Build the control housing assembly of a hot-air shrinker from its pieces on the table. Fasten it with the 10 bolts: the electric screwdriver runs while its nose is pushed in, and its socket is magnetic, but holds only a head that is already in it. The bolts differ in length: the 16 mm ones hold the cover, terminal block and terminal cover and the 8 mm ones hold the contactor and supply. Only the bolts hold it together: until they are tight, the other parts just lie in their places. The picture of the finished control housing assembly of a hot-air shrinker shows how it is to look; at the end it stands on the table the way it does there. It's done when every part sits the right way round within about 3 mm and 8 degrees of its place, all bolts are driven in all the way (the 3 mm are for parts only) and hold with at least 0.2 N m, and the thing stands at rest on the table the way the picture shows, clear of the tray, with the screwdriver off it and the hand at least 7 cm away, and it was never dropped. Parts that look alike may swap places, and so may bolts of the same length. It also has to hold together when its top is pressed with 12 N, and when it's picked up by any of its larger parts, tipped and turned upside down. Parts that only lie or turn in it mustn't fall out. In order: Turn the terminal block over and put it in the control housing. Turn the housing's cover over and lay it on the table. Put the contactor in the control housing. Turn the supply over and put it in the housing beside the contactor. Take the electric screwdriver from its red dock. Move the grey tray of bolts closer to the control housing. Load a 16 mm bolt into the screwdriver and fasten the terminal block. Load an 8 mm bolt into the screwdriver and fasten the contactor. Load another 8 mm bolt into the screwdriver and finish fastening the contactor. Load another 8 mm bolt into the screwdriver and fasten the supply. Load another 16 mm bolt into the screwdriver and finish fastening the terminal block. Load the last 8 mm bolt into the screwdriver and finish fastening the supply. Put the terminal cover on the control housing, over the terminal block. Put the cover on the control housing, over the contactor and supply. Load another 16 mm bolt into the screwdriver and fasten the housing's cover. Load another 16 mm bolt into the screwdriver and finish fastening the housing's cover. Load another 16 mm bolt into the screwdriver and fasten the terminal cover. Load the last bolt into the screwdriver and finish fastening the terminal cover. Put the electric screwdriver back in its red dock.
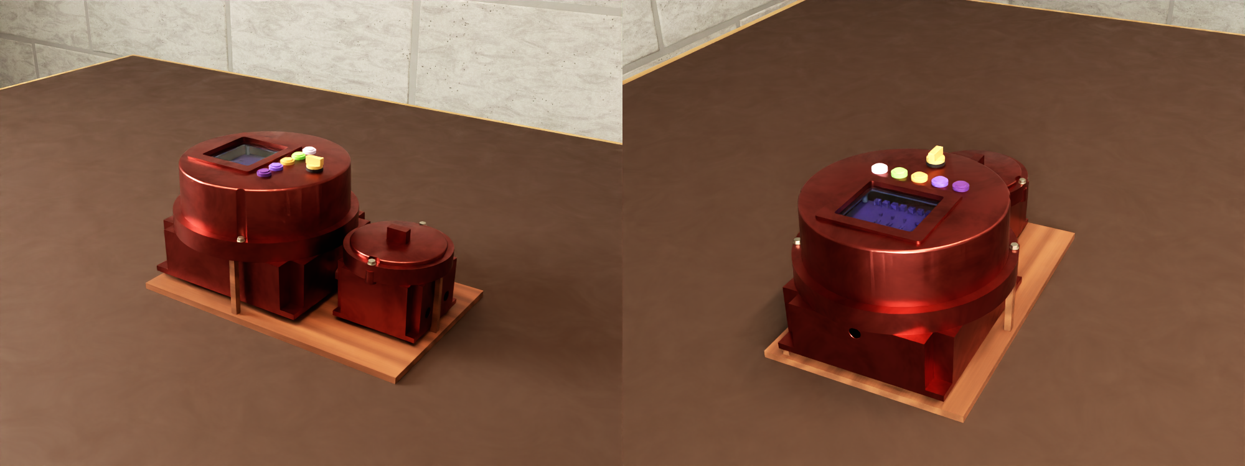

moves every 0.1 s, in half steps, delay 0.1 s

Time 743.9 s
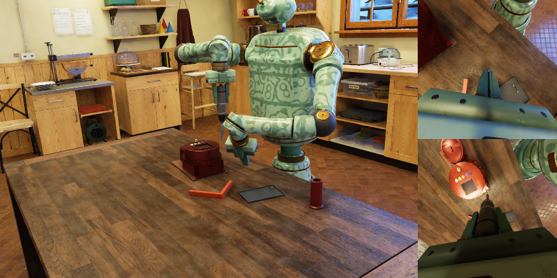C517 R508581623499600499597502522036e471534685 L527636595516582555594505465002e590590555

R507498475 L483494522541442489500
R507498475 L481494521542442495500
R510496475500500500500 L478492518543442500500
R510496475 L478490518542444508500
R508498476 L476490517541444512500e576544546
